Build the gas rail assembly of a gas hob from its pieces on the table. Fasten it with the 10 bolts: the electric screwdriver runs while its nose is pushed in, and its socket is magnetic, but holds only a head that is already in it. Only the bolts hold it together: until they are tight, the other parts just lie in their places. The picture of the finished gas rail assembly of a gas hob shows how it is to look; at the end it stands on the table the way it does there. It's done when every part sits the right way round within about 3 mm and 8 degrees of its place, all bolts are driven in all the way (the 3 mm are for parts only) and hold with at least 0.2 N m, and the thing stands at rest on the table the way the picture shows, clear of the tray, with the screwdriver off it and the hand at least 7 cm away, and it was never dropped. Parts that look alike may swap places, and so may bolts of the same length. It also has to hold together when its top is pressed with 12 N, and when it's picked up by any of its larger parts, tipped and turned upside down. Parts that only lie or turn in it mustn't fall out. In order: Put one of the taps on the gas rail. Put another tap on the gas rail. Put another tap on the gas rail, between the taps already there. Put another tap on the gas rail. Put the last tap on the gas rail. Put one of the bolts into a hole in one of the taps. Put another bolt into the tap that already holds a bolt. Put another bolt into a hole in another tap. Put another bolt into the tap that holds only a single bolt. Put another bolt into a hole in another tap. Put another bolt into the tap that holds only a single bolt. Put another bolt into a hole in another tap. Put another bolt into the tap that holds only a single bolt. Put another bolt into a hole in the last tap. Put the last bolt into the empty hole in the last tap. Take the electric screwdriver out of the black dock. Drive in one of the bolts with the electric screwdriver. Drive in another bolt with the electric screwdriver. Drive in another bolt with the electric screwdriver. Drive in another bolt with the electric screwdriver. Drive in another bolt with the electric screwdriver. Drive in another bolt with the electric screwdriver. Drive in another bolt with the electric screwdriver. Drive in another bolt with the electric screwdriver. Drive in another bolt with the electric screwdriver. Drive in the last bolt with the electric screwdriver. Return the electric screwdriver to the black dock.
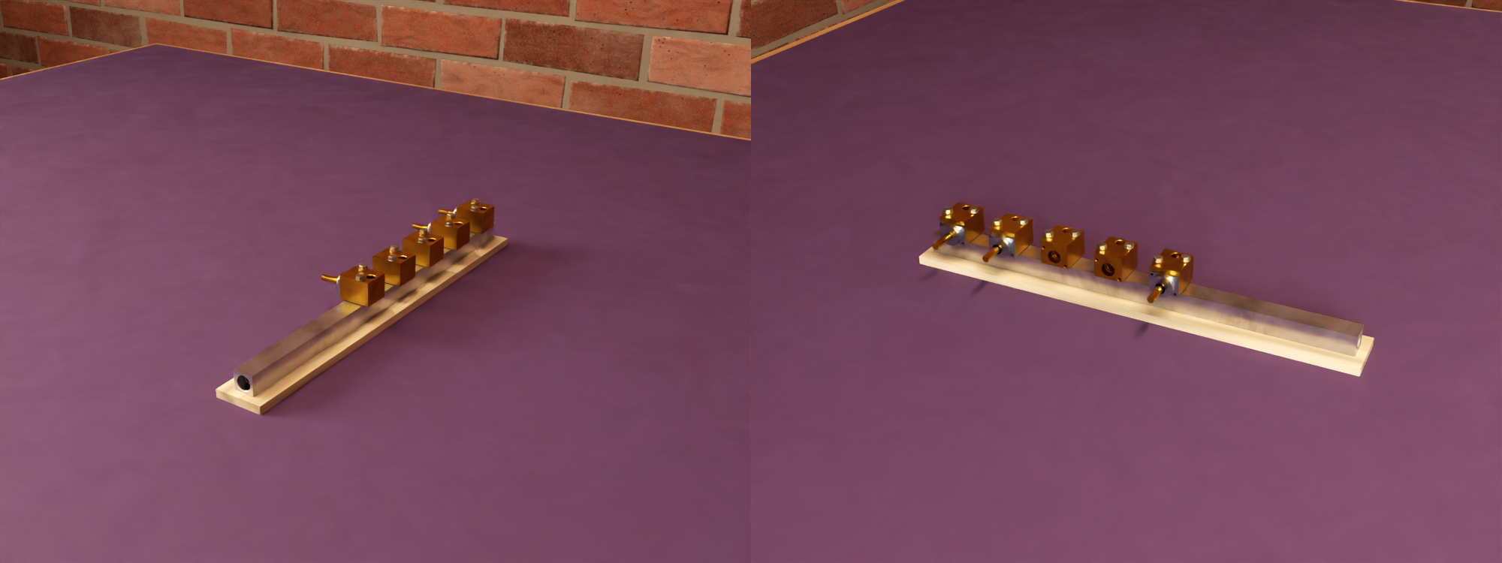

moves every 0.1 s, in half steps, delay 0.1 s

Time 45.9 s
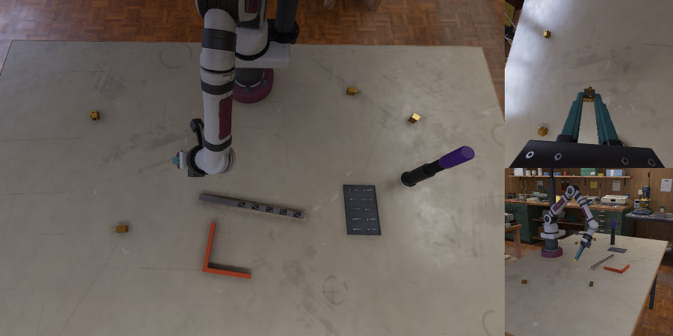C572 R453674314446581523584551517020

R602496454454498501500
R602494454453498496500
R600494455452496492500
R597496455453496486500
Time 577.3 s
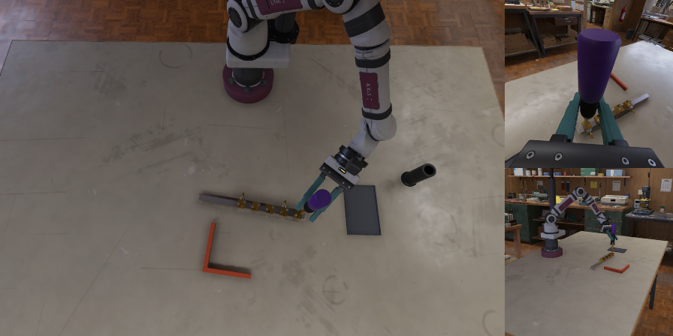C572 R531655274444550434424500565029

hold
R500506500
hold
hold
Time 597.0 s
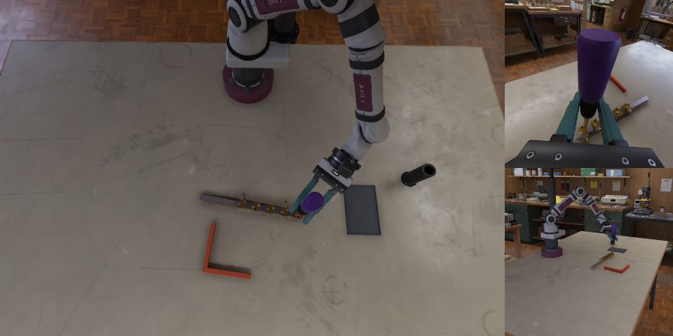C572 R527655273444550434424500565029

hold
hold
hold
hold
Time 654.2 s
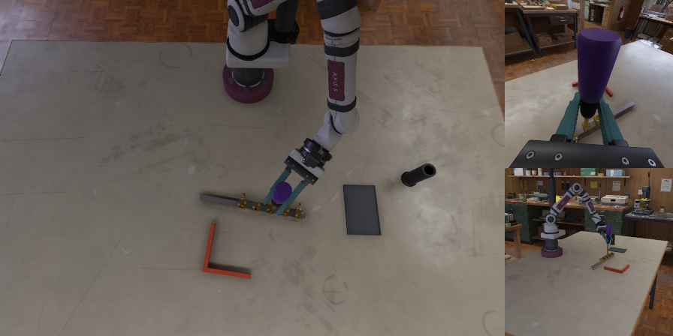C572 R511653278444551435424500565029

R500506500
R500508500
R500508500
R500508500
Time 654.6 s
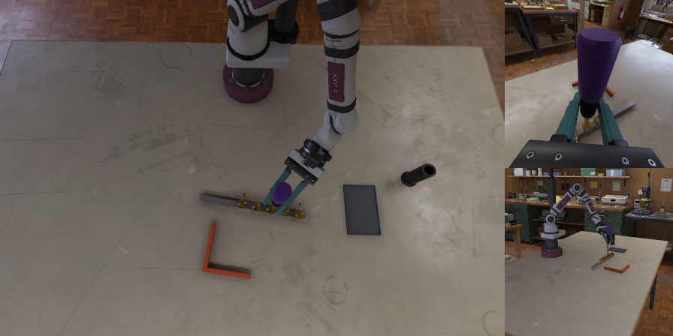C572 R511654278444551435424500565029

hold
hold
R500506500
hold
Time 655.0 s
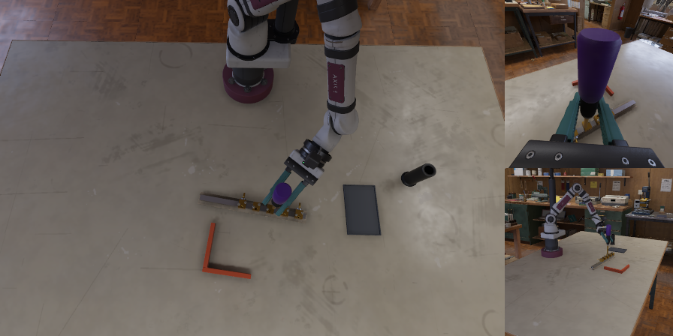C572 R511654278444551435424500565029

hold
hold
hold
hold
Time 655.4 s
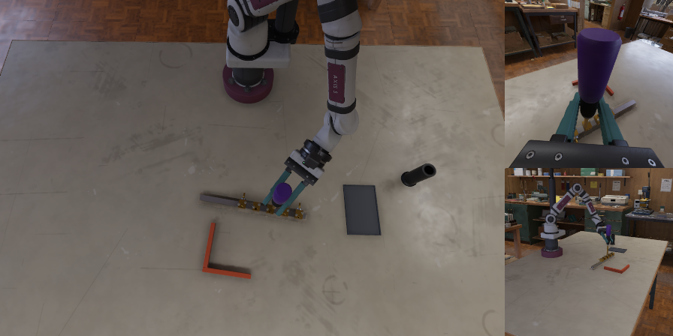C572 R512655278444551435424500565029

R500502500
R500498500
R500496500
hold
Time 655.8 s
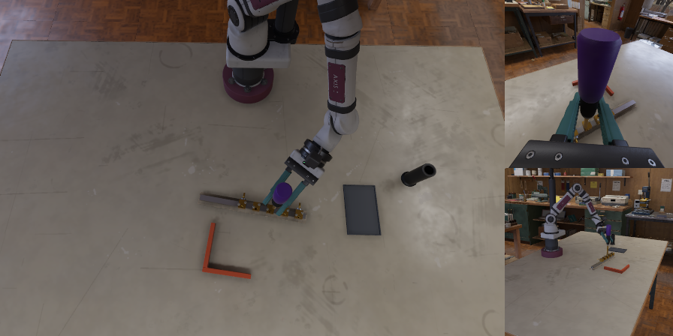C572 R512654278444551435424500565029

hold
hold
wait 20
R499502498
R499506498
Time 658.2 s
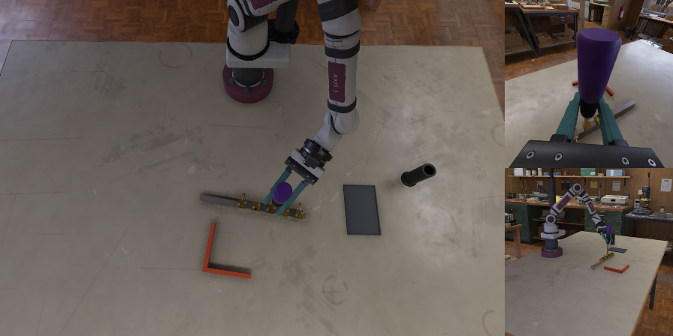C572 R512654278444551435424500565029

R499508498
R499508498
hold
hold
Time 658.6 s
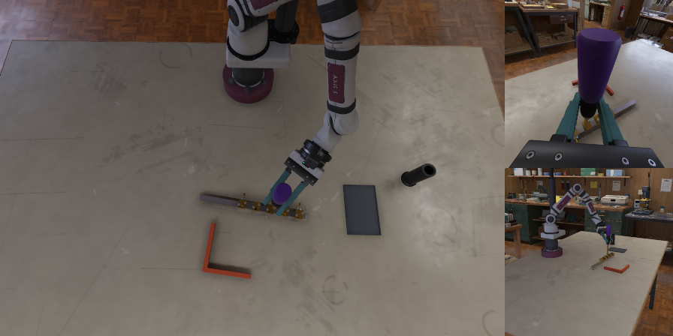C572 R511655278444551435424500565029

hold
R500504500
hold
hold
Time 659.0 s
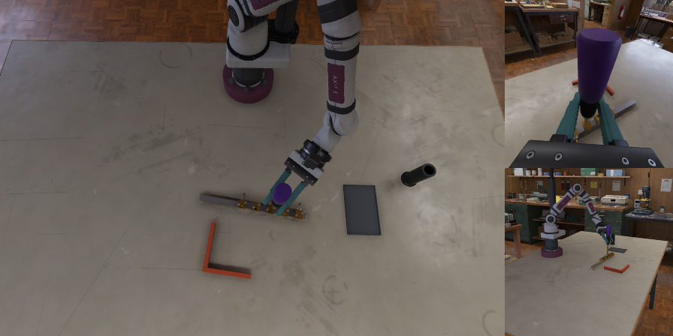C572 R511655278444551435424500565029

R499506498
hold
hold
hold
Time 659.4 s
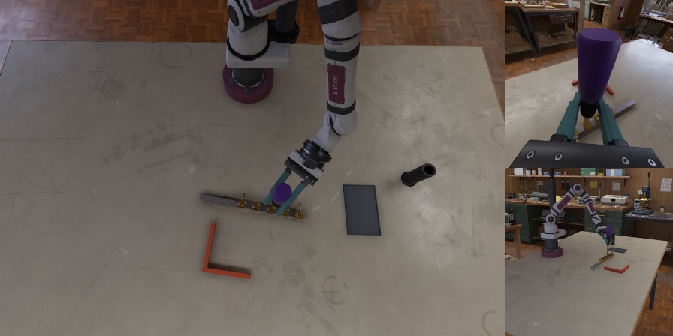C572 R512655278444551435424500565029

hold
hold
hold
hold
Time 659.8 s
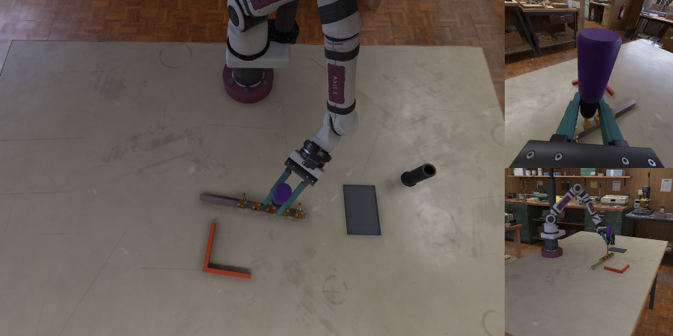C572 R512655278444551435424500565029

hold
R500506500
hold
hold
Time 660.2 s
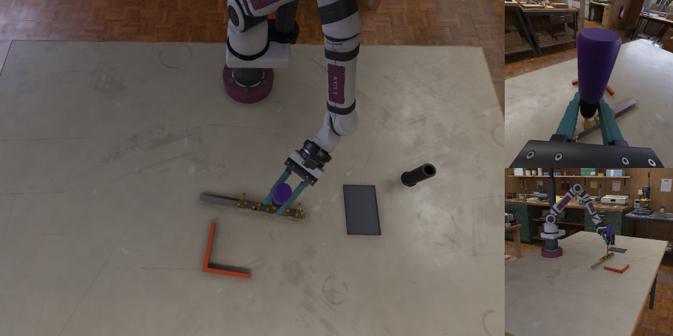C572 R512655278444551435424500565029

hold
hold
hold
hold
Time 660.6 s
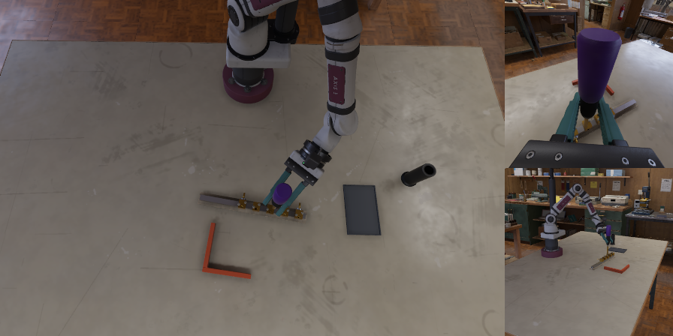C572 R512655278444551435424500565029

hold
R499506498
hold
hold
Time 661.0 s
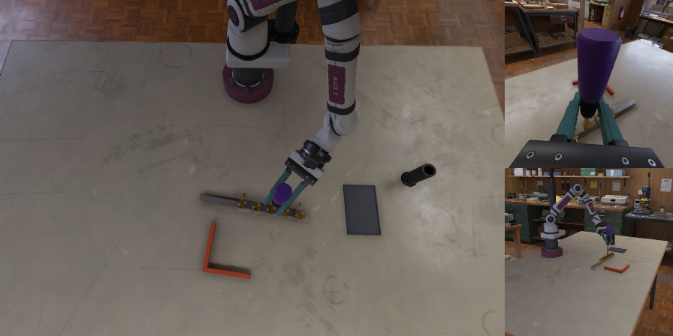C572 R512656278444551435424500565029

hold
hold
hold
hold
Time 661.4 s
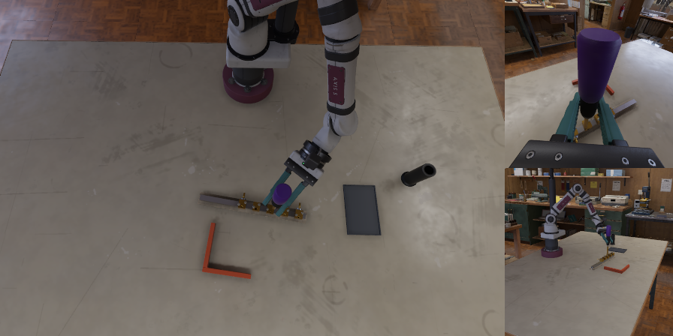C572 R512656278444551435424500565029

R500506500
hold
hold
hold
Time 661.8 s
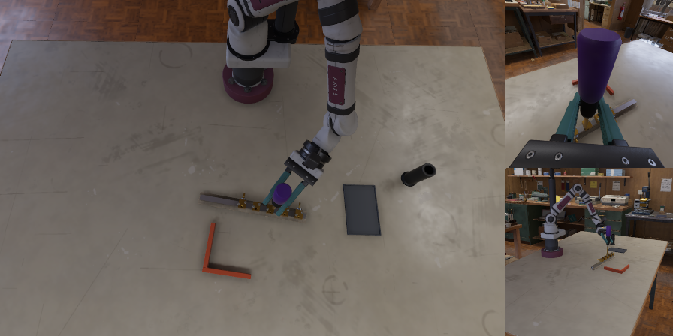C572 R512656278444551435424500565029

hold
R497506500
hold
hold
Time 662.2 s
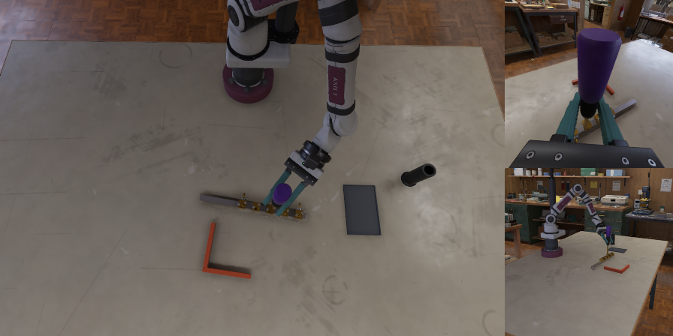C572 R512656278444551435424500565029

hold
hold
hold
hold
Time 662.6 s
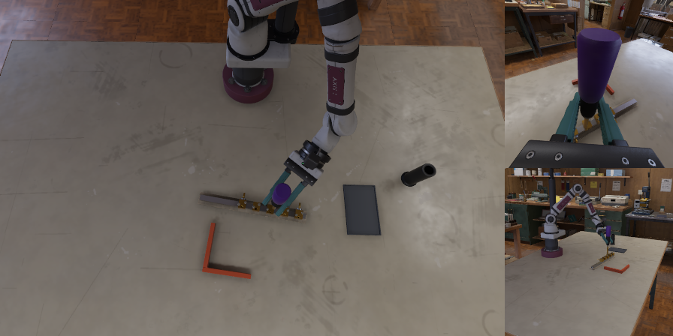C572 R511656278444551435424500565029

hold
hold
R499504498
hold
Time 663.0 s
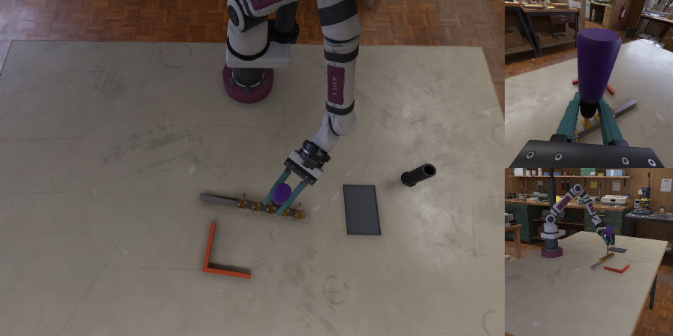C572 R511656278445551434423500564029

hold
hold
hold
hold
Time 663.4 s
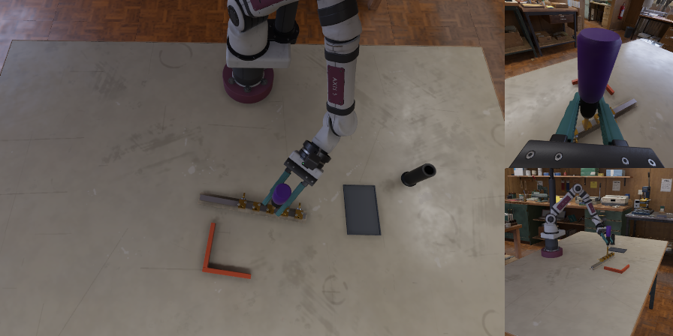C572 R511656278444551435424500565029

hold
hold
hold
hold
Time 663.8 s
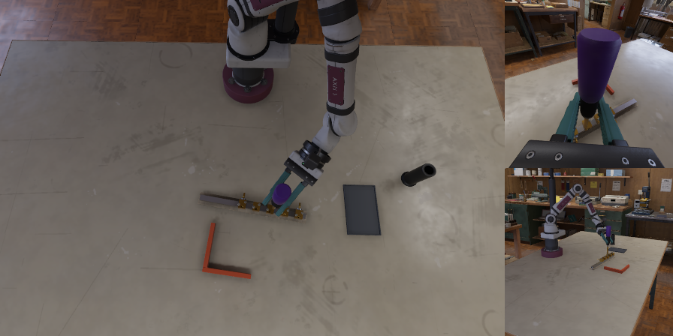C572 R511656278444551435424500565029

hold
hold
hold
hold
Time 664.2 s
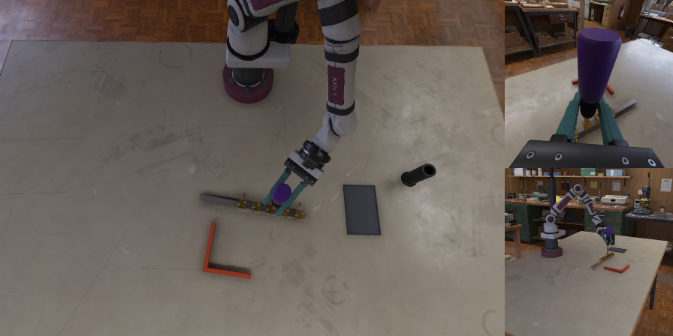C572 R511656278444551435424500565029

hold
hold
R496498501497500497500
R490494503497500490500
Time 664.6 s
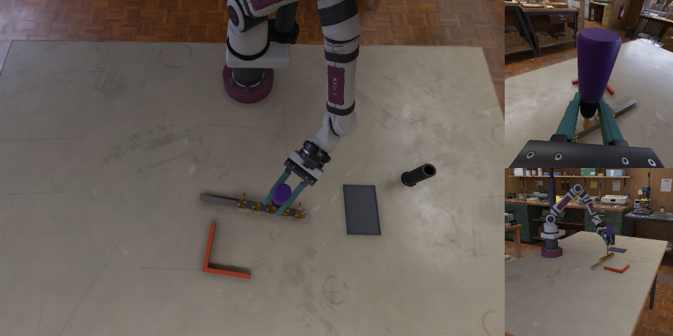C572 R511656278444551435424500565029

R480498504494500479500
R471504503495500471500
R467506504493502469500
R467506506493504469500
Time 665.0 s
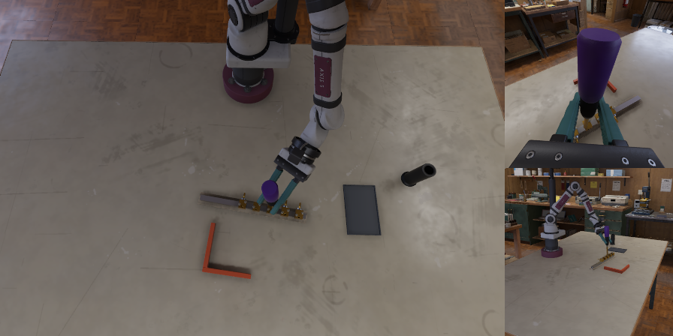C572 R508656279454557432424514564029

R468508505494502474500
R474506506496502480500
R485502504498502488500
R494496502
